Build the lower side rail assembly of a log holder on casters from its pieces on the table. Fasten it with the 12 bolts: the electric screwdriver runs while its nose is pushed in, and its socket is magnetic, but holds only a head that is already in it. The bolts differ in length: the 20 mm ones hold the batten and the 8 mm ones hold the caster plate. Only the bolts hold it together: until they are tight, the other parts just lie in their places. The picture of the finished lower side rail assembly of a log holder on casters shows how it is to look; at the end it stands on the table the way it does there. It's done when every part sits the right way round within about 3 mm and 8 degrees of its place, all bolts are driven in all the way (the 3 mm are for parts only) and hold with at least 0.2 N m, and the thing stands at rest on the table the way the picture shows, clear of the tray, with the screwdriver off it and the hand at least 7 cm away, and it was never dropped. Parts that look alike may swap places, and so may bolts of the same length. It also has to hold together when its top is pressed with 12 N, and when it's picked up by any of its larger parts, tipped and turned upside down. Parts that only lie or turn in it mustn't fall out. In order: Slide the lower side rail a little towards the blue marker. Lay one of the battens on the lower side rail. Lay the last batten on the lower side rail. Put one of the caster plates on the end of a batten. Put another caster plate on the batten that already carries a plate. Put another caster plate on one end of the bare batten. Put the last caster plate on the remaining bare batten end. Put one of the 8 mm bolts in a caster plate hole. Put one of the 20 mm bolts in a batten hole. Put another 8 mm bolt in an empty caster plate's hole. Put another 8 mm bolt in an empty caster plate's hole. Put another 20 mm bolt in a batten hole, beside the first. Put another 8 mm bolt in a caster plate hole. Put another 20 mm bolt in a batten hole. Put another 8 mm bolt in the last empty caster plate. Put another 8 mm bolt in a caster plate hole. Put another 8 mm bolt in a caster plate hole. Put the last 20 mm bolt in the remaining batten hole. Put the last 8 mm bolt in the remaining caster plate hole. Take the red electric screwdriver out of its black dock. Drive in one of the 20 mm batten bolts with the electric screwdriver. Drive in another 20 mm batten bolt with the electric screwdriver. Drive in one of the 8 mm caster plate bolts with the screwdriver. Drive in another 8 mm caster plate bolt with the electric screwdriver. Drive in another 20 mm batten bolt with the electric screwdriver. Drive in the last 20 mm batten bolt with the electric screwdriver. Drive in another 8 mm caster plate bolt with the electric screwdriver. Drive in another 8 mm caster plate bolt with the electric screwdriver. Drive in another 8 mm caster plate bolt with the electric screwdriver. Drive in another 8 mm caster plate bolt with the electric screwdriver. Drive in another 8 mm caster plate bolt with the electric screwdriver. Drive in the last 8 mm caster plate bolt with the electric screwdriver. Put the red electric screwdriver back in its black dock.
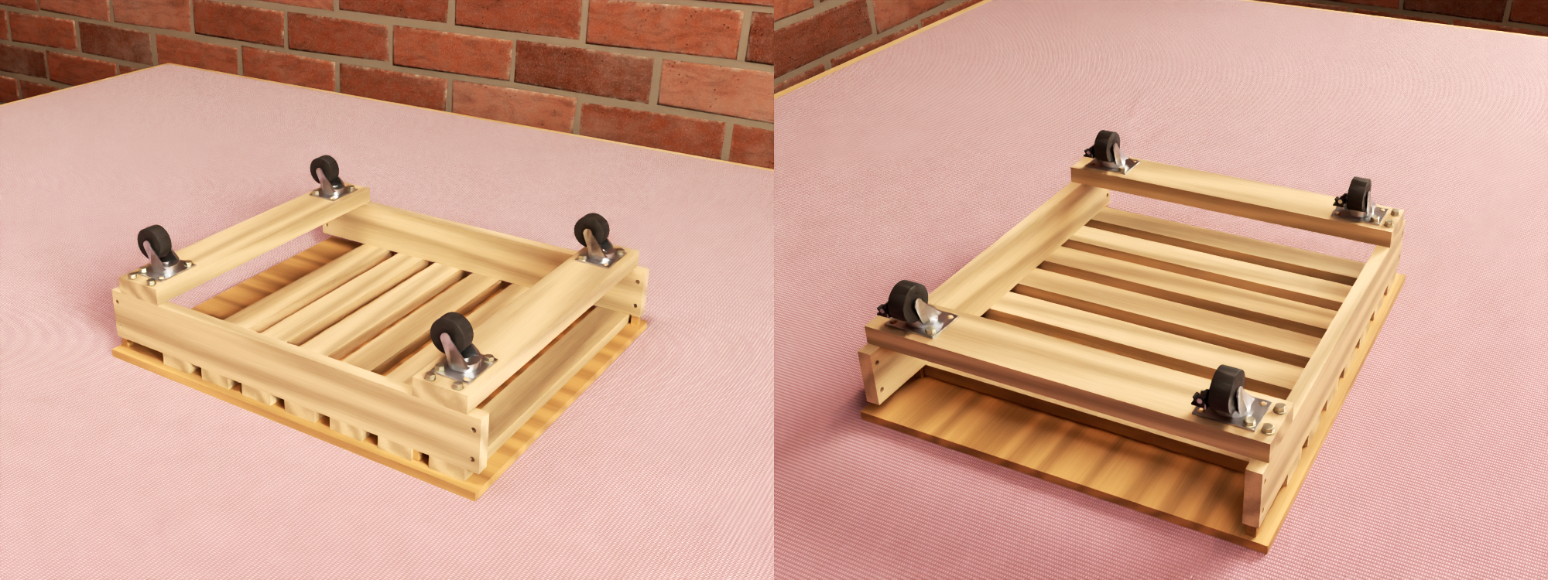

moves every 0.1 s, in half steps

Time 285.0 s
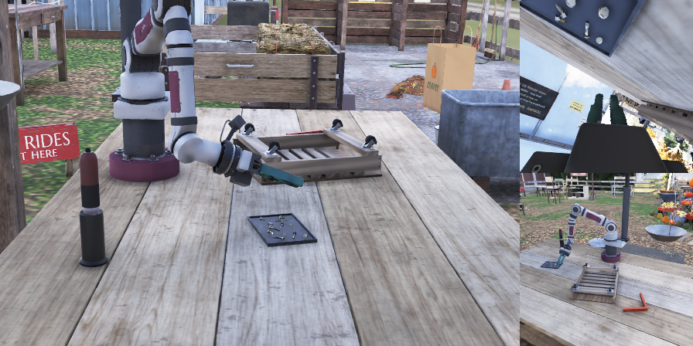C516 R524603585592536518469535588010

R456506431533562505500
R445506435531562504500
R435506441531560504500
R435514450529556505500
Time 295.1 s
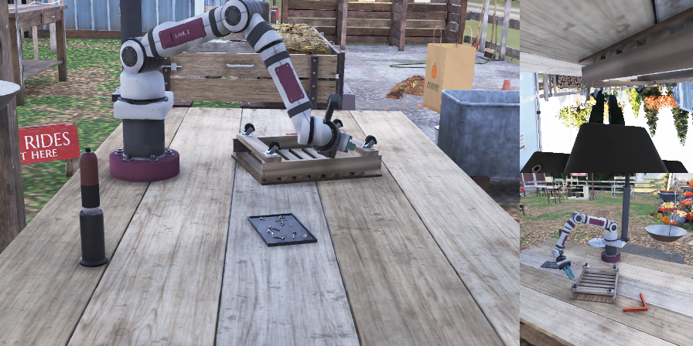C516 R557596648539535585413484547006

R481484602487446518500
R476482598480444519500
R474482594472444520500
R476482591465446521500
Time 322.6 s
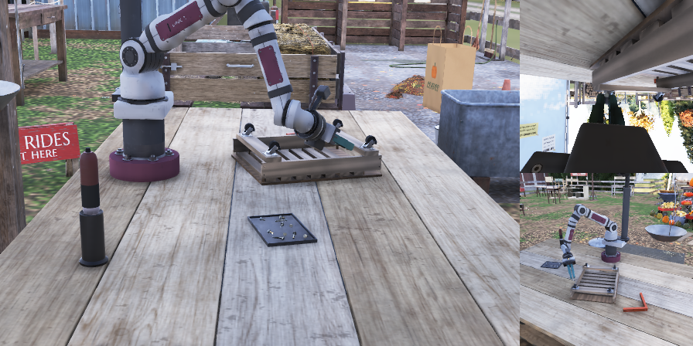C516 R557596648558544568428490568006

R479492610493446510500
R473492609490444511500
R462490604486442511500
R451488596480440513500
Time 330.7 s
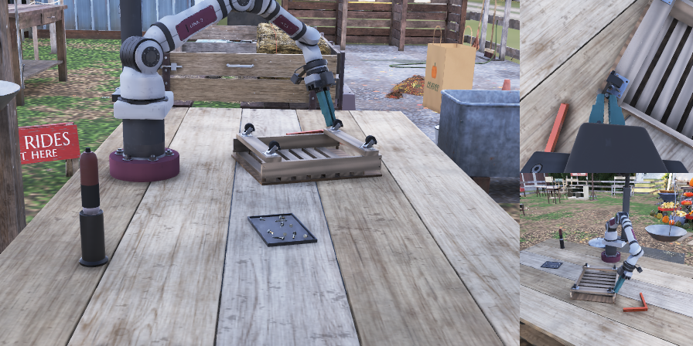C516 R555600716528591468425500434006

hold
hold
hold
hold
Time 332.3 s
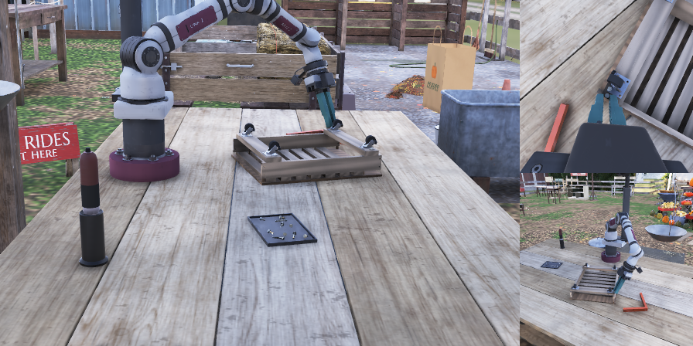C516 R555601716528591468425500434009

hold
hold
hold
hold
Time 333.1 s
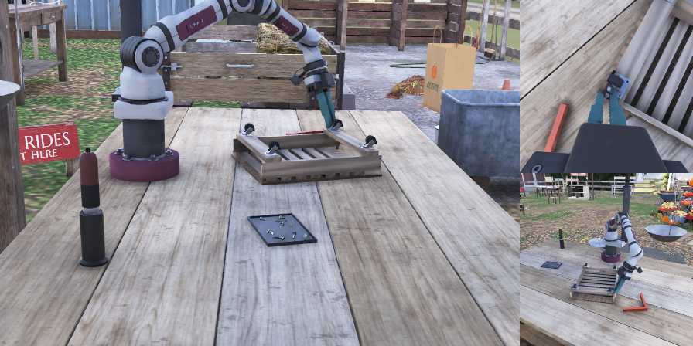C516 R555601716528591468425500434009

hold
hold
hold
hold
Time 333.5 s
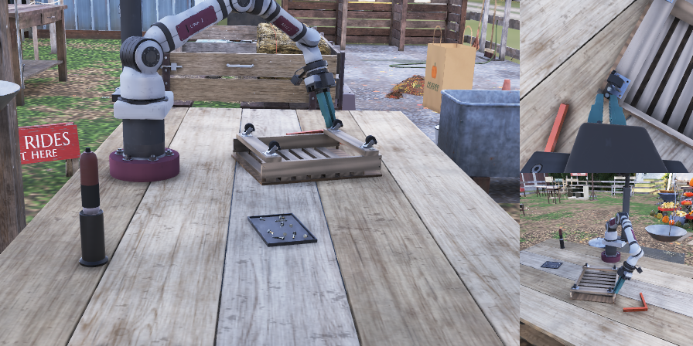C516 R555601716528591468425500434009

hold
hold
hold
hold
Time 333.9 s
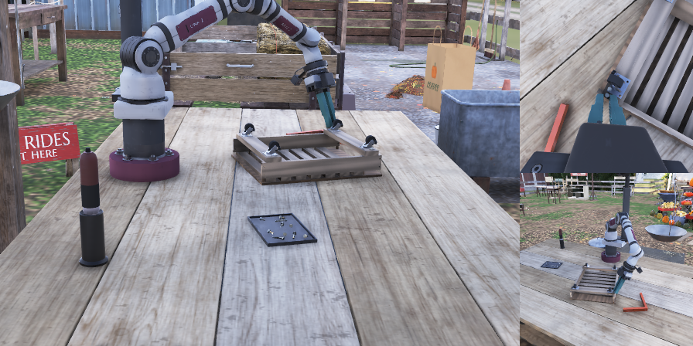C516 R555601716528591468425500434009

hold
hold
hold
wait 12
R500494500
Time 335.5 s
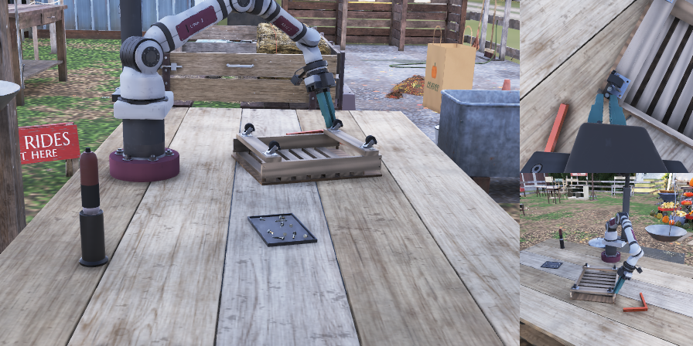C516 R555601716528591468425500434009

R500482500
R496470498501500503500
R495462493502502505500
R487466476503508513505
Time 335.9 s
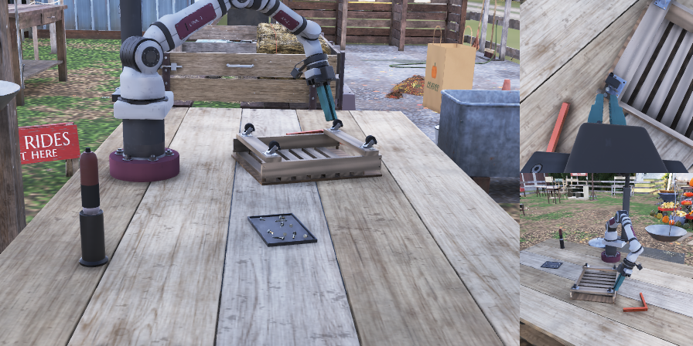C516 R554595715526591469425499434009

R477484451508514524500
R466502430515520534500
R452510416522526542497
R441512415529532545500
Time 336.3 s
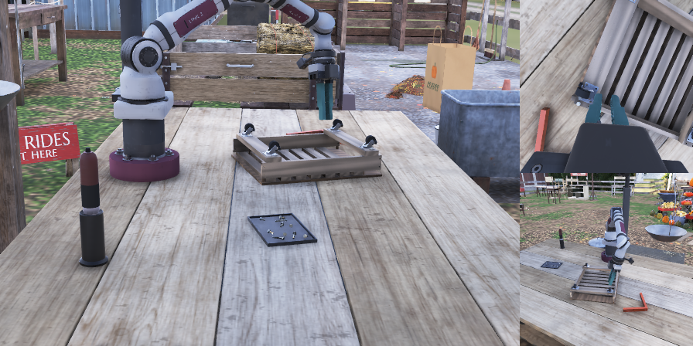C516 R547594702501597477418488444014

R439514421538536545500
R442512432542540541500
R450508444548542535500
R460508454549544527500
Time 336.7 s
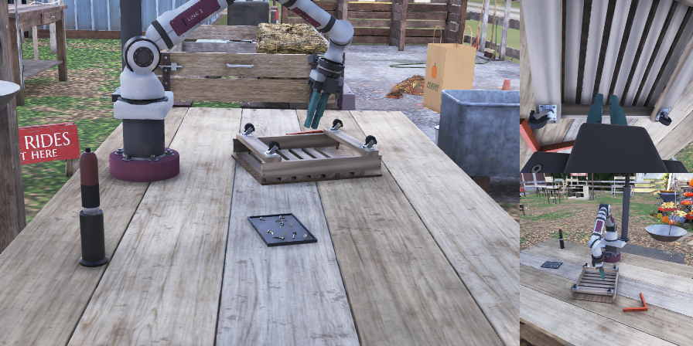C516 R536596688471595512410477462011

R476510459550548520500
R490510462549550513500
R502508461548552506500
R513506455545554500500
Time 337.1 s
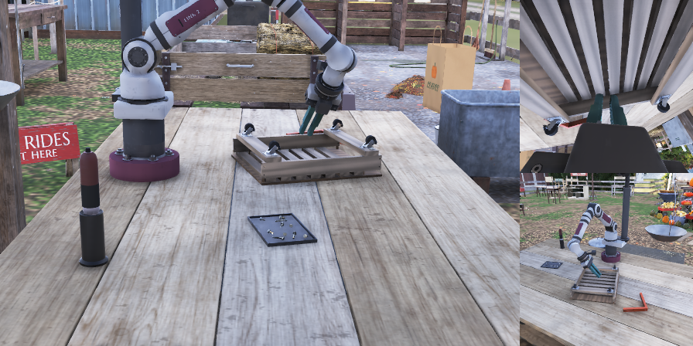C516 R533597679475579556403478488011

R526504443541556493500
R535504433537558489500
R542506420532562485500
R543508412526562484500
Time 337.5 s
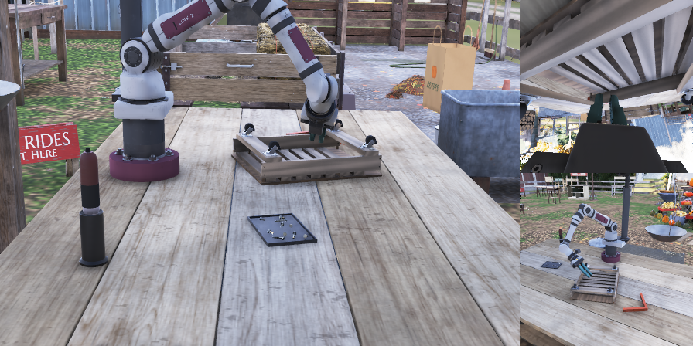C516 R541598665510560580405483525011

R542508400520562483500
R537510393515560483500
R526510392511556483500
R514510391507554486500
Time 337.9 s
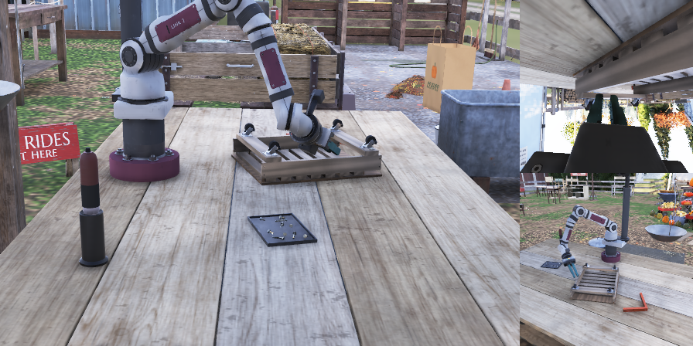C516 R549600642551545573422488562011

R503506390504554488500
R492504389501552489500
R481502388497550492500
R474504389498548495500
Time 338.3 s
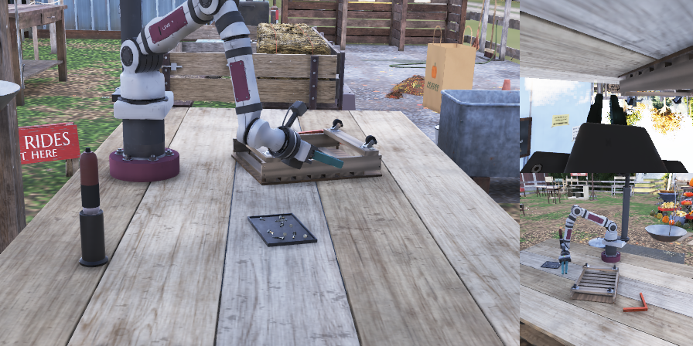C516 R549601621576539552446492584011

R470504389498546495500
R462504392495546496500
R455506397495544497500
R448508401496544500500
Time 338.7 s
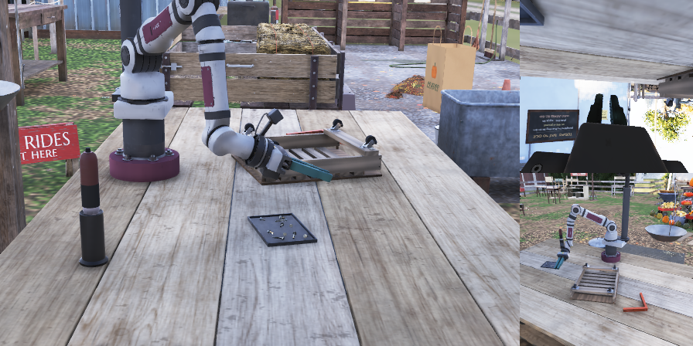C516 R540602594591537519482496598011

R446512402495544502500
R439512406494542504500
R430510412493542505500
R423506420495542506500
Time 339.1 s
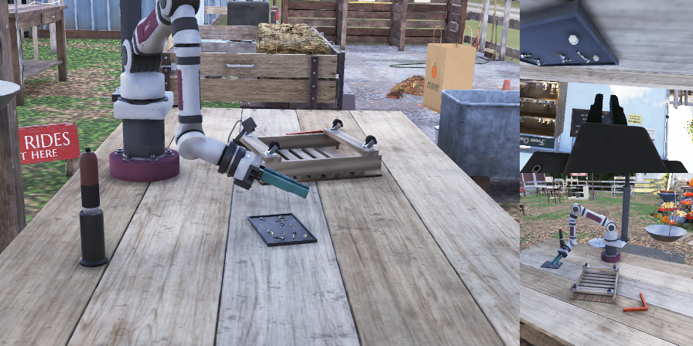C516 R526604573592538488513500599011

R419506425495542506500
R421508430496538507500
R428514438496534509500
R447520454496526507500
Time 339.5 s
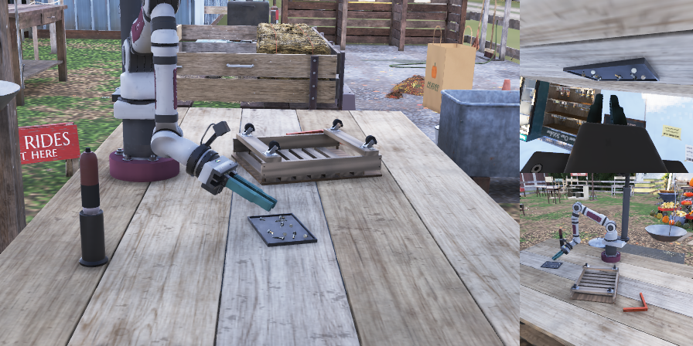C516 R509606557583542462540504592011

R477526475498514504500
R497524492
R503512499
hold
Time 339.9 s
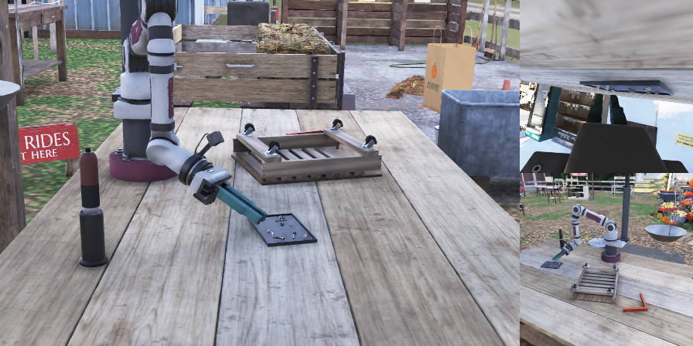C516 R506611554579543457546505589011

hold
hold
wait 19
R503504499
R507508495500498500500
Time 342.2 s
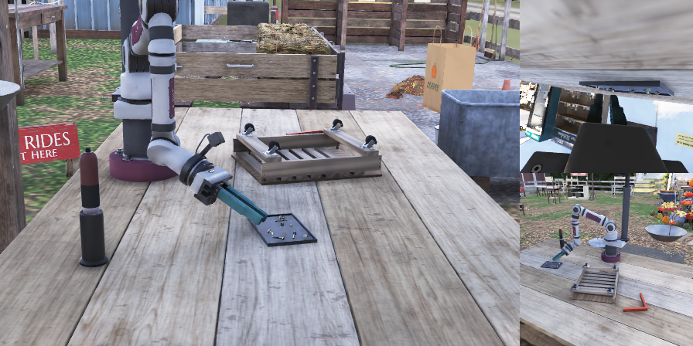C516 R506611554579543457545505589011

R511512492500496500500
R512514493
R512514493
R510510494
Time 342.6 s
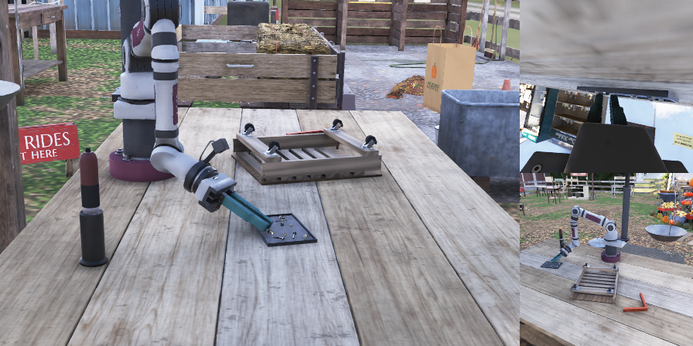C516 R509614552580543458544505590011

R507506495
hold
R502502501
hold
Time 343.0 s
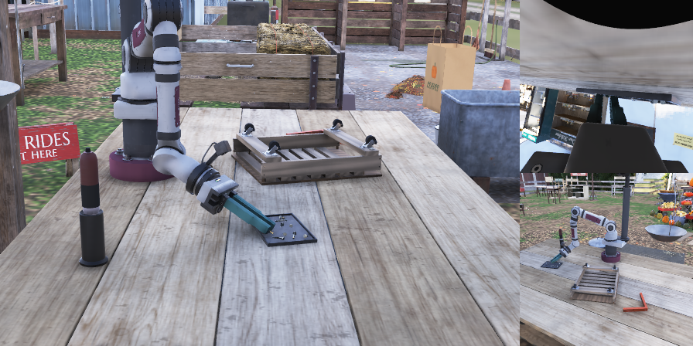C516 R510615552580543458544505590011

R500500500
hold
hold
hold
R500500500500500500496
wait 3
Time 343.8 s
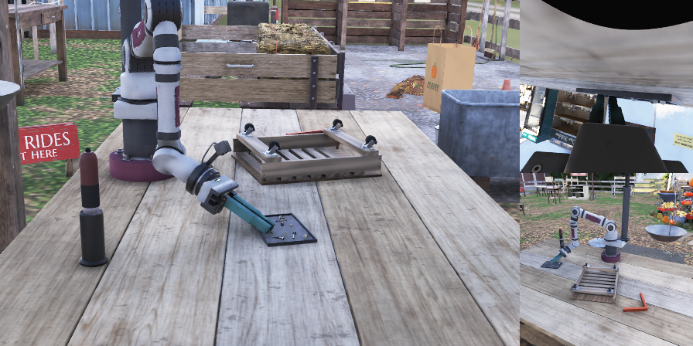C516 R510615552580543458544505590007

R500500500500500500497
hold
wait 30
R500498500
R500488500
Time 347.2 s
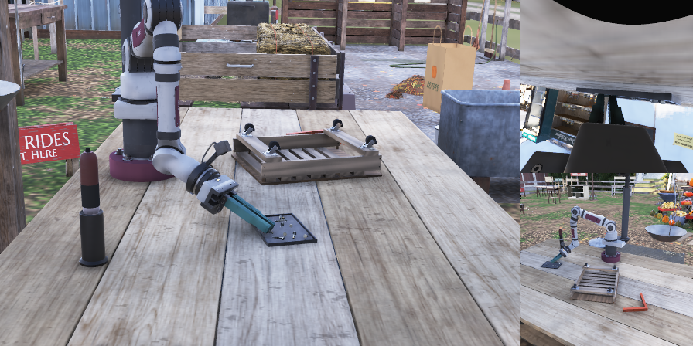C516 R510614552580543458544505590006

R504474502
R516462512503494499500
R533456528504488497500
R553462551506478496500
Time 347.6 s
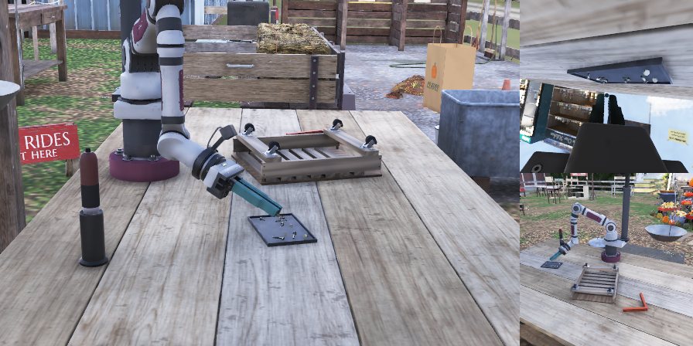C516 R514606556583543464539503592006

R569474572510472494500
R574484585512468495500
R570488593513466495500
R564490596513464495500
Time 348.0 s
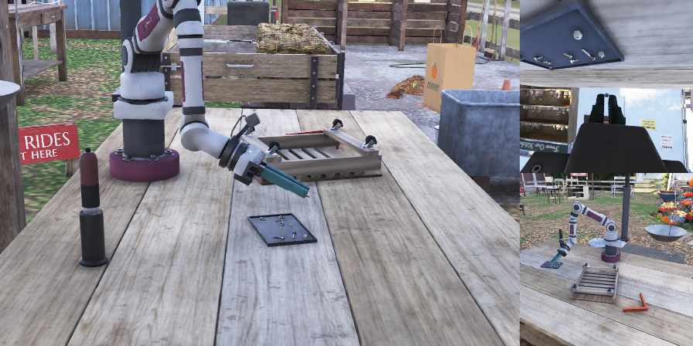C516 R529603574590542487517494598006

R558492600514464498500
R552492603513464500500
R545492607513462502500
R538490608513462502500
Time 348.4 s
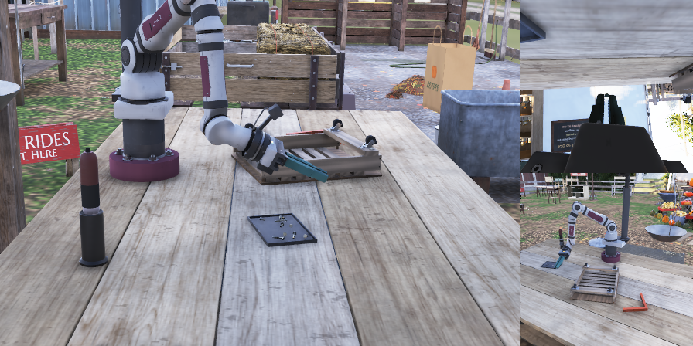C516 R540601597589543515491485598006

R531488609513462504500
R521488615513462506500
R512490622512462508500
R501488621511460510500
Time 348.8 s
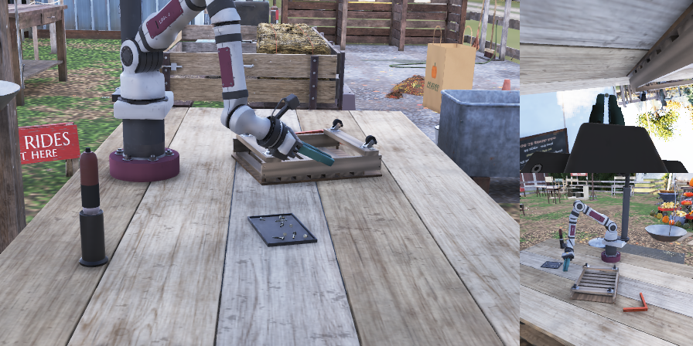C516 R544598622579546541467476591006

R494488617510460512500
R488488615509460513500
R482488614506460514500
R474488612503458517500
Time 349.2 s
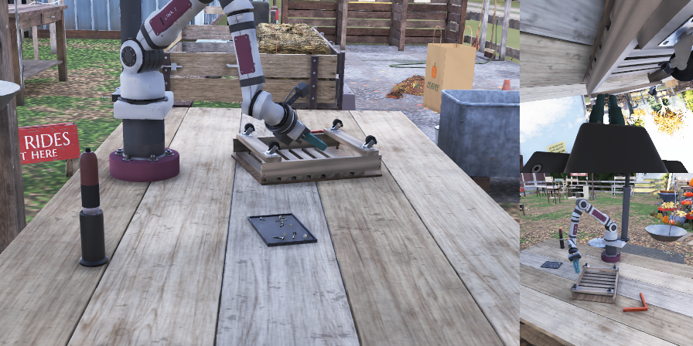C516 R541596646559551563446467577006

R463490611502458519500
R455490605499456520500
R449490600498456521500
R441488593493454523500
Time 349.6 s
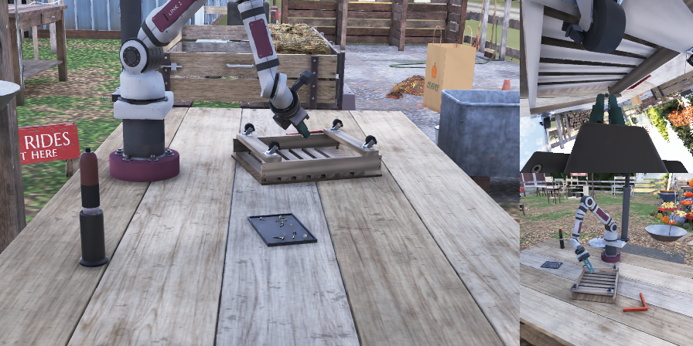C516 R530594669529559575431459559006

R433484587489454523500
R425484581484452523500
R416484575478450523500
R411482563469446523500
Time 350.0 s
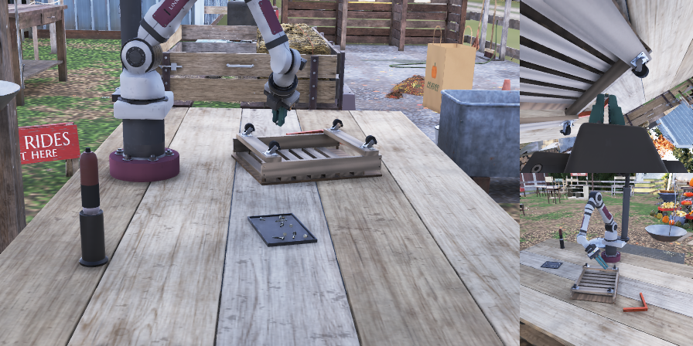C516 R516591684497570571421455542006

R411480550463446520500
R419482534456448512500
R429484518453448506500
R447482508451450496500
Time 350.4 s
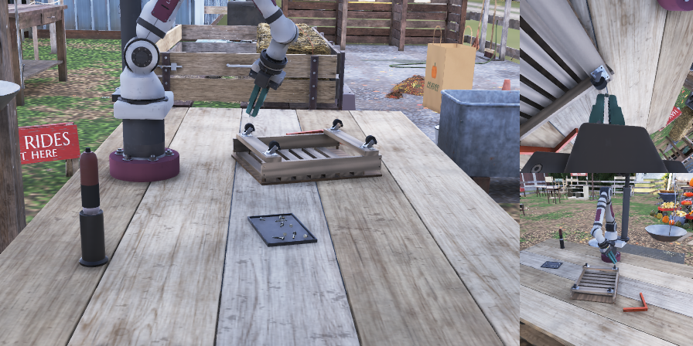C516 R498587691469587538413458525006

R463478502449454486500
R484478505451458473500
R500484513457460465500
R513504520468464462500
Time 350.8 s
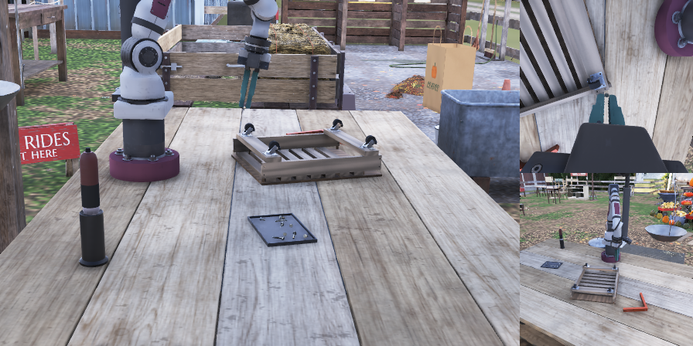C516 R494584693485599492401485504006

R518528522479472465500
R512546517489484477500
R504554506496492489500
R501550498
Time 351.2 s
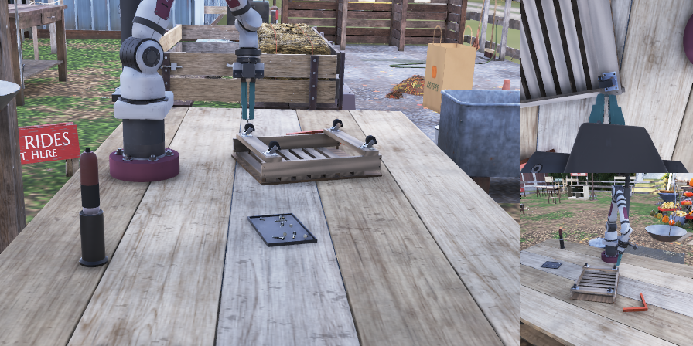C516 R496594695501598483400500493006

R501538498
R501522498
hold
hold
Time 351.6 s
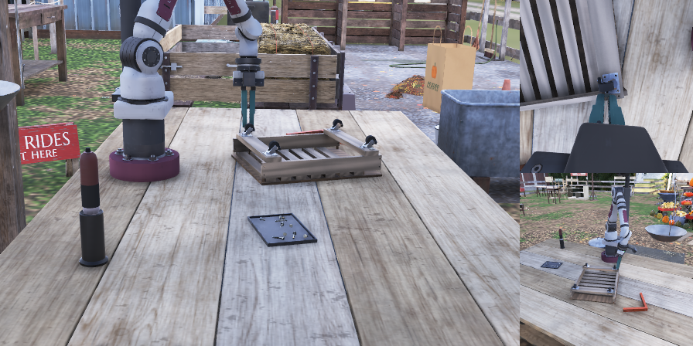C516 R496598695501599483400500493006

hold
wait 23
R500504500498500499500
R499506497
R497508496497500501500
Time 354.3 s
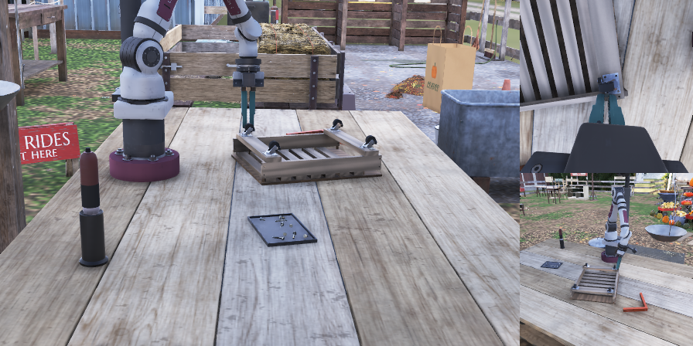C516 R496598695501598483400500493006

R499508497497500501500
R501506498
R500502500498500499500
hold
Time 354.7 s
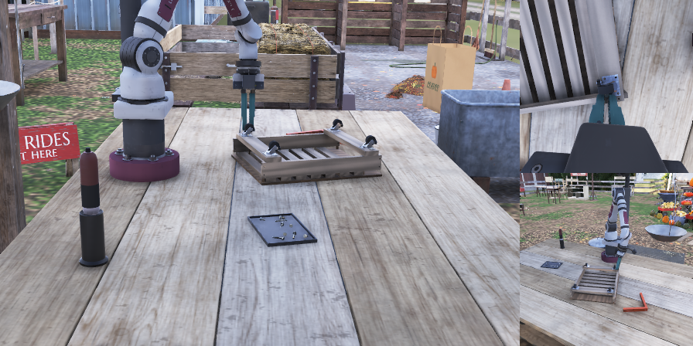C516 R496599694501598481400500493006

hold
hold
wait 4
R499504502
R499508502
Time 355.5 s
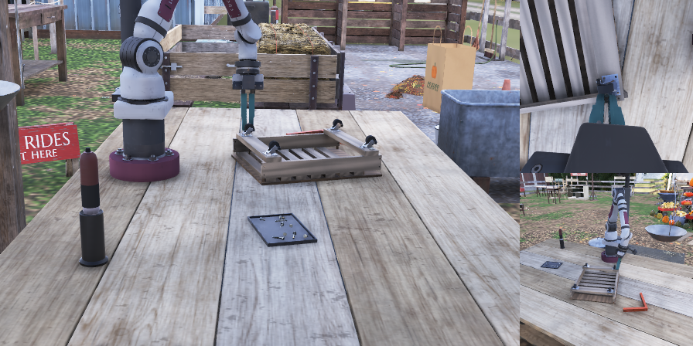C516 R496600695501598481400500493006

hold
hold
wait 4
R500502500
hold
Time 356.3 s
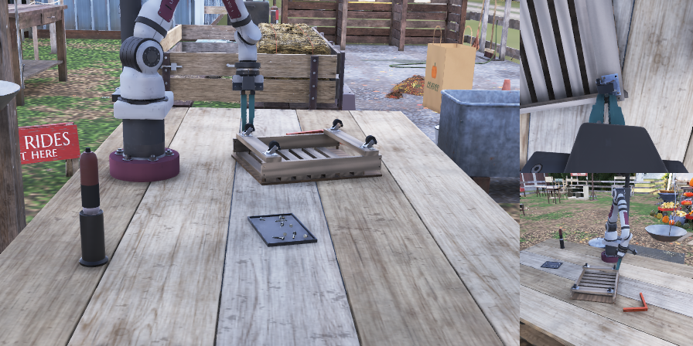C516 R496601695501598481400500493006

R500502500
hold
hold
hold
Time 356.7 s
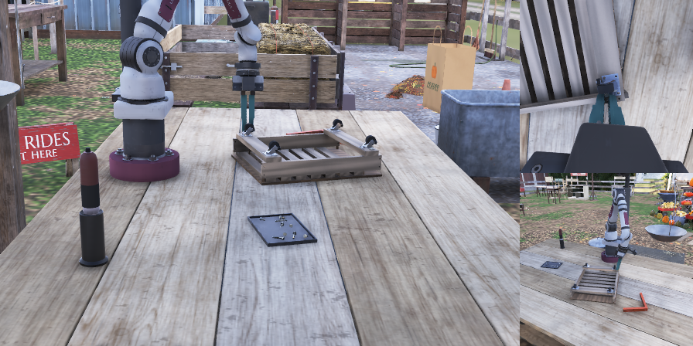C516 R496601695501598481400500493006

hold
R500502500500500500503
hold
hold
